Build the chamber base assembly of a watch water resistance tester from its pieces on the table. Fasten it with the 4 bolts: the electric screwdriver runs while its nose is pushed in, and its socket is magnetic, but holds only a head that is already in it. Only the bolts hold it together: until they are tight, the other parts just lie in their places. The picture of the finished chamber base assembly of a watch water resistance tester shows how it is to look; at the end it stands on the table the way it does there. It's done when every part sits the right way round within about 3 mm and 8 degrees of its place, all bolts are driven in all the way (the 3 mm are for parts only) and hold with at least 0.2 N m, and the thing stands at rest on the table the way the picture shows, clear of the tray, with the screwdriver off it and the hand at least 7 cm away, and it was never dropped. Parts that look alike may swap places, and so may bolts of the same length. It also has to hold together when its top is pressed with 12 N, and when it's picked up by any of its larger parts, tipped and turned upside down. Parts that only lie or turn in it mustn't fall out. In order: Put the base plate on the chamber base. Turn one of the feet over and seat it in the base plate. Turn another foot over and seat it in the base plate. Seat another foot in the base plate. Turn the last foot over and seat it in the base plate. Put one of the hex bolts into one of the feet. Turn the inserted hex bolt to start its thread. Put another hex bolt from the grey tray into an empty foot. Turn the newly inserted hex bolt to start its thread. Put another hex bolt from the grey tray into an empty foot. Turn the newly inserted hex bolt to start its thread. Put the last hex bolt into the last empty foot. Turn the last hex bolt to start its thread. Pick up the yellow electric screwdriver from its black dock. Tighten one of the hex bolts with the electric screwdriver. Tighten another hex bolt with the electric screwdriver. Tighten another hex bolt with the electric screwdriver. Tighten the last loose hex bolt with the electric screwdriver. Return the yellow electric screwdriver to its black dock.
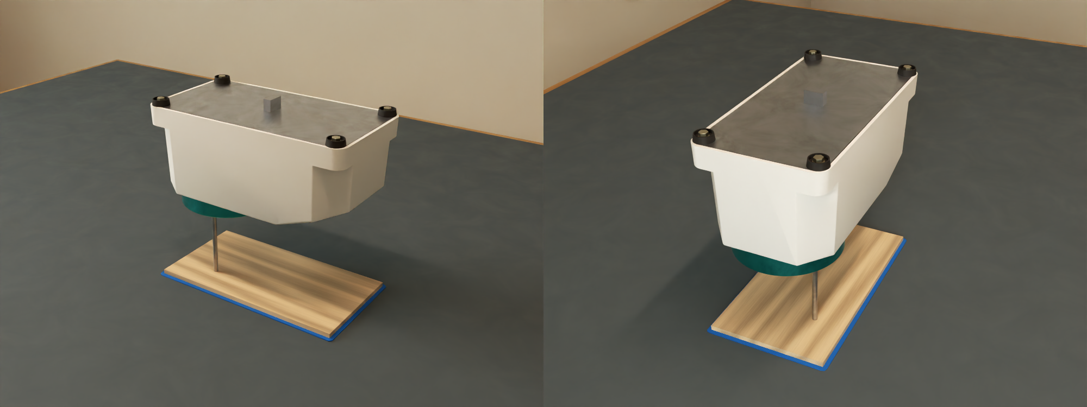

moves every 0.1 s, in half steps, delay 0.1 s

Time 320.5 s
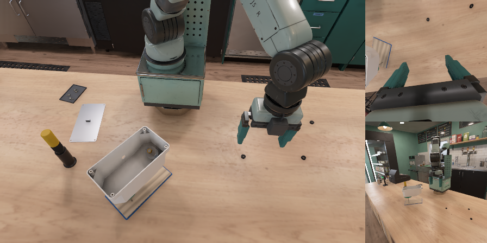C551 R549617326500600500599500490094e512520388

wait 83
R500498500
R495488497500502500500
R484476492500504500500
R461472484500506500500
R439476478500510500496
R417486473500512500500
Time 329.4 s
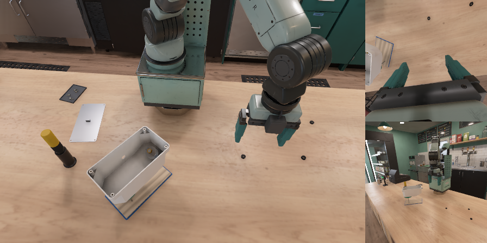C551 R545613325500600500599500487094e509518388

R402496472500514500493
R393504476500518500500
R391510484500520500497
R389514492500520500500
R395516498500520500497
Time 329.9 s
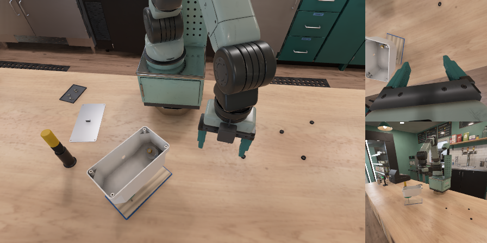C551 R520612318500600500596500473084e499516388

R398516506500522500500
R401518512500522500497
R397522521499524502500
R400526527501524503496
R404526534500524500500
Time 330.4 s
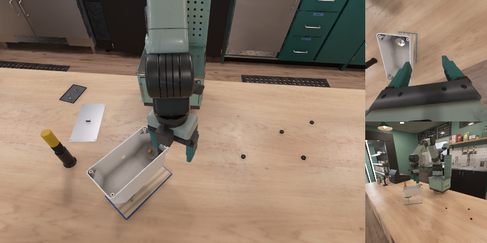C551 R492617321500600500589500454078e490514389

R404526538500526500497
R406528542500526500500
R409530545500526500496
R410534553500528500500
R415534555502528501496
